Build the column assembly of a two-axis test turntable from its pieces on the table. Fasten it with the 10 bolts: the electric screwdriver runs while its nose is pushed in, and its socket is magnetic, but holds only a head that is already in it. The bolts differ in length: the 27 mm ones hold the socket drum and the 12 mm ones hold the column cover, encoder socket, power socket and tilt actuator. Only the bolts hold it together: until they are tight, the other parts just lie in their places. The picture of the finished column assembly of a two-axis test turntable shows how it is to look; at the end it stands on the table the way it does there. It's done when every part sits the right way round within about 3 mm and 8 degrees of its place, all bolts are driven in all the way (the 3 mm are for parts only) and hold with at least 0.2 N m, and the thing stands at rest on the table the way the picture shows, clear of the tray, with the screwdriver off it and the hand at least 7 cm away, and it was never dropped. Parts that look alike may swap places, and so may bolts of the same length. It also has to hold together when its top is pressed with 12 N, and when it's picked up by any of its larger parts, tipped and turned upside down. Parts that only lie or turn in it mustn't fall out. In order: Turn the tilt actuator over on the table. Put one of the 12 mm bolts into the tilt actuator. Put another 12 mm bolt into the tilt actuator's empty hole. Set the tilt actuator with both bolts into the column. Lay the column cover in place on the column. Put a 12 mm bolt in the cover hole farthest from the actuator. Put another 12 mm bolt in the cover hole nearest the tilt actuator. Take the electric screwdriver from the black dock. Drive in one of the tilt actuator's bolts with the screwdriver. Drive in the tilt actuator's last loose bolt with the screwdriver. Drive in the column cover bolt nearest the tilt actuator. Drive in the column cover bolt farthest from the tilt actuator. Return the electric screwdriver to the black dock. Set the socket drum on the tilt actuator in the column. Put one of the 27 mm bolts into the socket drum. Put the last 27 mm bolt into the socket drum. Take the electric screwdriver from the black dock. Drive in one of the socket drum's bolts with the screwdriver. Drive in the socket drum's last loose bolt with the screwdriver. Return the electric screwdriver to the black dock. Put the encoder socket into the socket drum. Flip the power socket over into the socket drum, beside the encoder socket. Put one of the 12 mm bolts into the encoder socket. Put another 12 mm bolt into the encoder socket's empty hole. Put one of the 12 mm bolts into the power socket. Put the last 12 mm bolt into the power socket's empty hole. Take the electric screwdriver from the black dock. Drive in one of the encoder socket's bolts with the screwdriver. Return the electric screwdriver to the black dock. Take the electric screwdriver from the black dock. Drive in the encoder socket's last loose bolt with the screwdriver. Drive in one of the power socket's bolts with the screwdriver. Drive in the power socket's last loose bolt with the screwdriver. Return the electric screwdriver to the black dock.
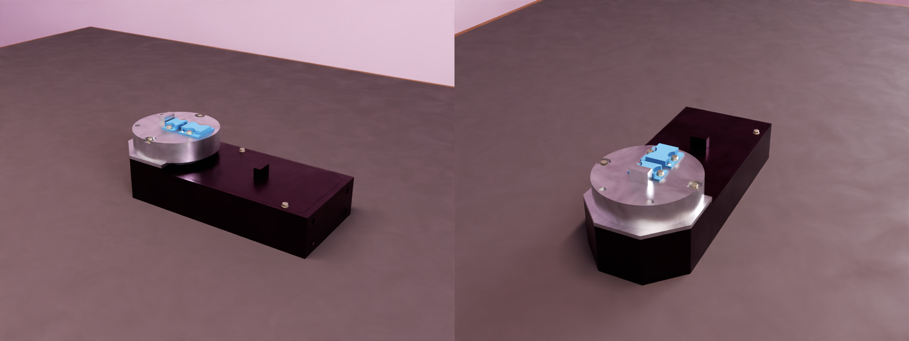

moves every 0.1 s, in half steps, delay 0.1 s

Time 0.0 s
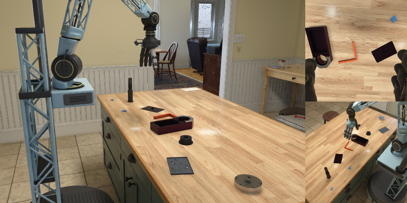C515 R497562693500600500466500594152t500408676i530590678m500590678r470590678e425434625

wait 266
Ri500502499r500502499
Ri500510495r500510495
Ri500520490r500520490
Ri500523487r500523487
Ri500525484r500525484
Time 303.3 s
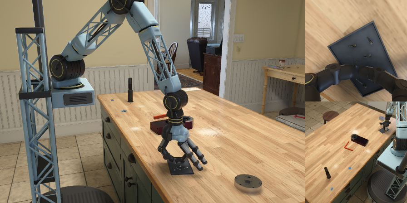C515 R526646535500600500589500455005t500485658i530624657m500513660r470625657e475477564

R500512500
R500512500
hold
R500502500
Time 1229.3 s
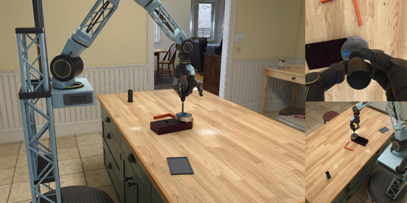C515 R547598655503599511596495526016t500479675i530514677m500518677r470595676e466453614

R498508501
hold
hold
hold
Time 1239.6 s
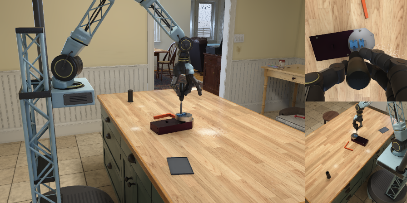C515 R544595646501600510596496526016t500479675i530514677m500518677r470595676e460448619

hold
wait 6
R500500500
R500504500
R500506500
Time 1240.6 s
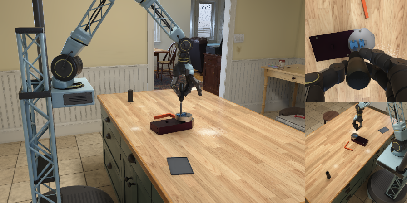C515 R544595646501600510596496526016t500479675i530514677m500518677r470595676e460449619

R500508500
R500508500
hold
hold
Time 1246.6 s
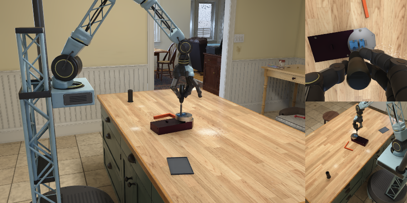C515 R544597646501599510596496526016t500479675i530514678m500518677r470595676e461449622

R499478503t500519492
R499486498
R500494500
hold
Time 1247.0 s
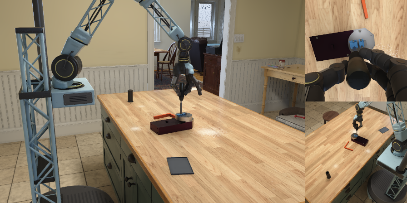C515 R544594646501600510596496526016t500479675i530514678m500518677r470595676e459448623

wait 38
Ri500486494
hold
hold
hold
hold
hold
hold
hold
hold
hold
hold
hold
R498496501
R497494502
R494492506
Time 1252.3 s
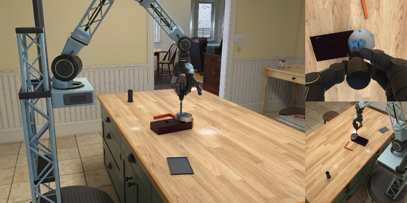C515 R544594647501600510596496526016t500479675i530514678m500518677r470595676e459448623

R494490509
R491490512
R490490514501500502500
R493494511
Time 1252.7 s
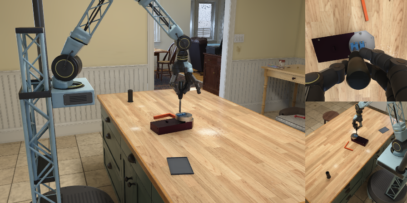C515 R542593649501600510596496526016t500479675i530514678m500518677r470595676e457447623

R496496509
hold
hold
hold
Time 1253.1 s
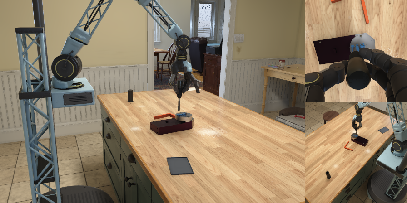C515 R541592650501599510596497526016t500479675i530514678m500518677r470595676e456447624

R500498500
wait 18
R498500501
R500504504
R500510507
R501514509
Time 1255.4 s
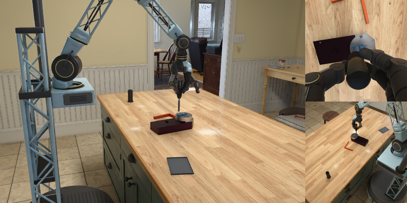C515 R541592651501599510596497526016t500479675i530514678m500518677r470595676e457447624

R497512507
R498508504
hold
hold
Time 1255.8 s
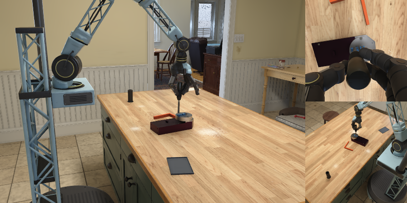C515 R541595652500599510596497526016t500479675i530514678m500518677r470595676e458448625

hold
R500498500
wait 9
R502500499502498499500
R502502499
R500502500500500500500
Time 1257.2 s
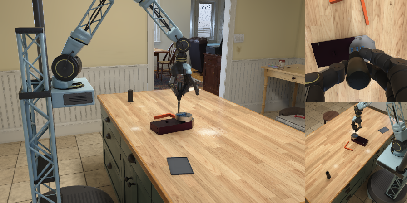C515 R541596652501599511596496527016t500479675i530514678m500518677r470595676e458448625

R498502501
R499500498
hold
hold
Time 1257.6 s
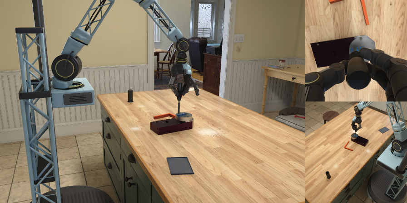C515 R541596652501599510596496527016t500479675i530514678m500518677r470595676e459448625

R499502498
hold
hold
R500500500
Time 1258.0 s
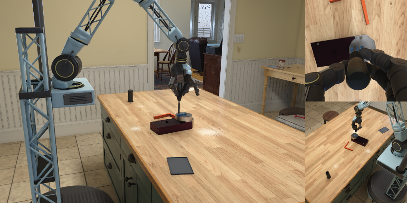C515 R541596651501599511596496527016t500479675i530514677m500518677r470595676e459448624

hold
hold
hold
hold
hold
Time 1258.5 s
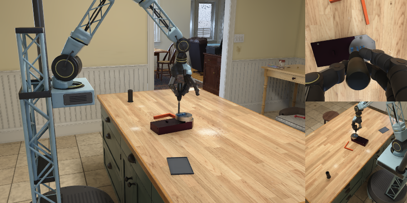C515 R541596652501599511596496527016t500479675i530514677m500518677r470595676e459448624

hold
hold
hold
hold
hold
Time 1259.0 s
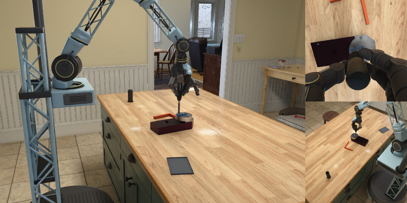C515 R541596652501599511596496527016t500479675i530514677m500518677r470595676e459448624

R500502500
R500504500
R500506500
hold
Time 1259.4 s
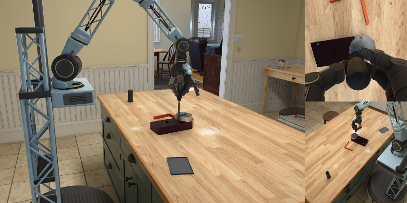C515 R541596652501599511596496527016t500479675i530514677m500518677r470595676e459448624

R500506500
hold
R500506500
hold
R498506501
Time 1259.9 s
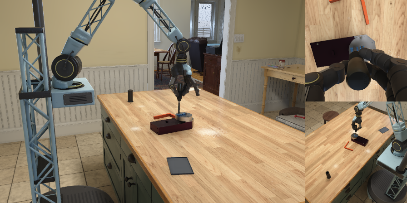C515 R541597652501599511596496527016t500479675i530514677m500518677r470595676e459448624

hold
R499506498
R499508498
hold
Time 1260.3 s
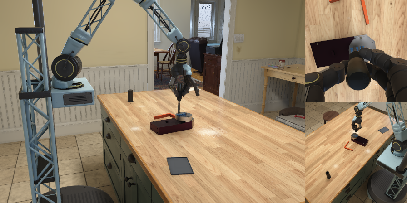C515 R541597651501599511596496527016t500479675i530514677m500518677r470595676e459448624

R498506501
hold
hold
hold
R500508500
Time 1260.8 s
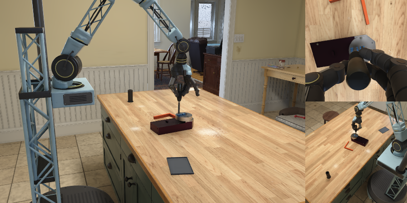C515 R541597652501599511596496527016t500479675i530514677m500518677r470595676e459449624

hold
hold
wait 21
R497508499
hold
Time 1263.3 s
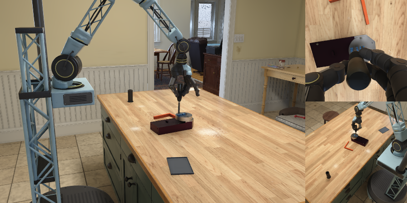C515 R541597652501599511596496527016t500479675i530514677m500518677r470595676e459449624

hold
R500506500
hold
R500508500
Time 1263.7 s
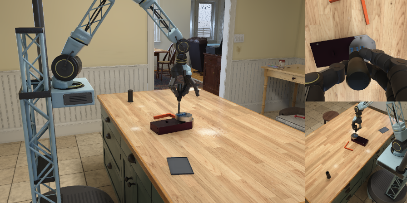C515 R541597652501599511596496527016t500479675i530514677m500518677r470595676e459449624

hold
hold
hold
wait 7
Re501502513
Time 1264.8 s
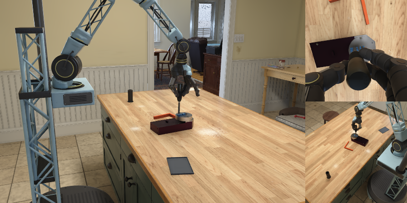C515 R541597652501599511596496527016t500479675i530514677m500518677r470595676e460449624

R498506501
R498502501i500487495
R499498498
R499498498
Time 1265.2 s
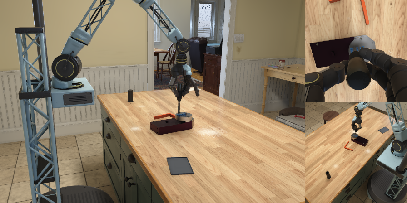C515 R541597652501599511596496527016t500479675i530514677m500518677r470595676e459449626

R500500500
hold
hold
hold
hold
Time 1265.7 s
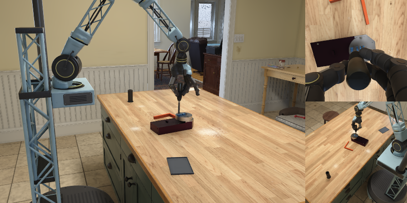C515 R541596652501599511596496527016t500479675i530514677m500518677r470595676e459448626

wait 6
R499504498
R499506498
hold
hold
R496504498
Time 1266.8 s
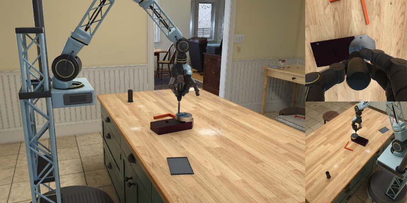C515 R541596651501599511596496527016t500479675i530514677m500518677r470595676e459448626

hold
R498504497
R502504499
R503504501
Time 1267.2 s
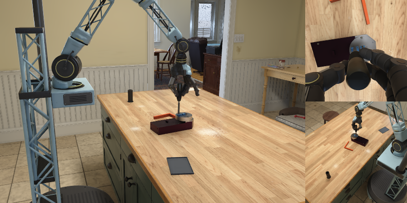C515 R541597651501599511596496527016t500479675i530514677m500518677r470595676e458448625

hold
R499502503
R497502502
hold
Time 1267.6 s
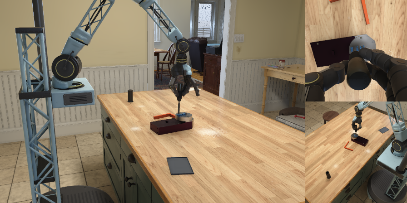C515 R541597651501599511596496527016t500479675i530514677m500518677r470595676e459448626

R499504498
hold
hold
hold
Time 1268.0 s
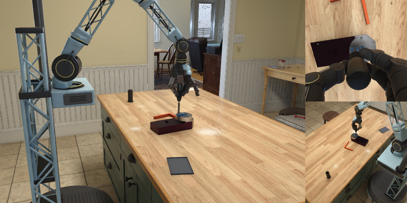C515 R541597651501599511596496527016t500479675i530514677m500518677r470595676e459448626

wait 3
R500504500
R500506500
hold
R500506500
hold
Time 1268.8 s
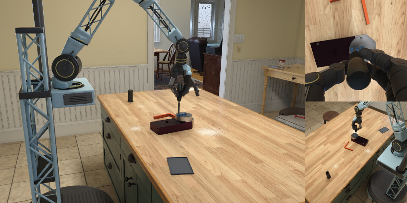C515 R541597651501599511596496527016t500479675i530514677m500518677r470595676e459448626

R499506498
hold
R498506501
R498508501
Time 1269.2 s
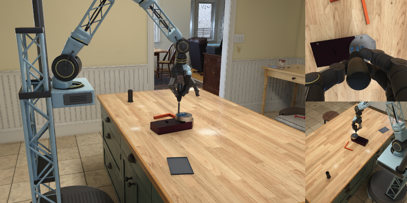C515 R541597651501599511596496527016t500479675i530514677m500518677r470595676e459448626

hold
hold
hold
R500506500
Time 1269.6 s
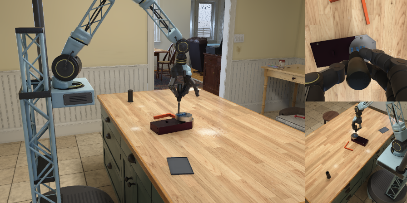C515 R541597651501599511596496527016t500479675i530514677m500518677r470595676e459449626

hold
hold
R499508498
hold
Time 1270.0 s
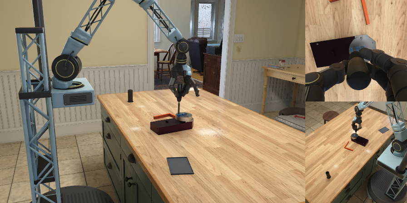C515 R541597651501599511596496527016t500479675i530514677m500518677r470595676e459449626

hold
hold
hold
hold
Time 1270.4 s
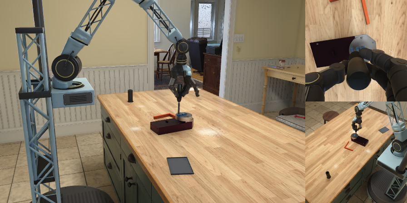C515 R541598651501599511596496527016t500479675i530514677m500518677r470595676e459449626

hold
R498508501
hold
hold
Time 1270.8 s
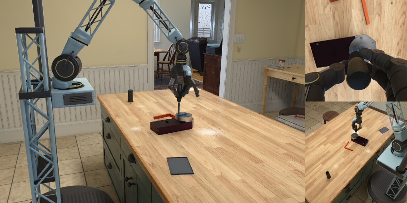C515 R541598651501599511596496527016t500479675i530514677m500518677r470595676e459449626

hold
hold
hold
hold
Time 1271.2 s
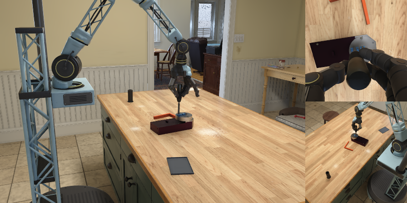C515 R541598651501599511596496527016t500479675i530514677m500518677r470595676e459449626

hold
hold
hold
hold
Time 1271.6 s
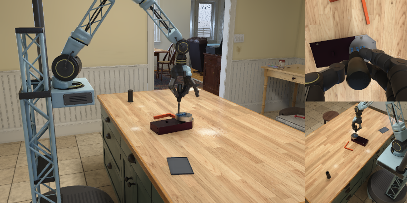C515 R541598651501599511596496527016t500479675i530514677m500518677r470595676e459449626

R500508500
hold
hold
Rt500518493
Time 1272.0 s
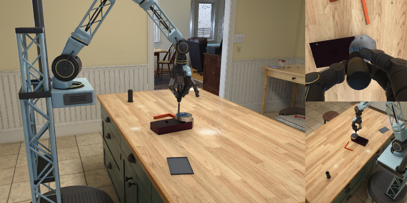C515 R541598651501599511596496527016t500479675i530514677m500518677r470595676e460449626

hold
hold
hold
hold
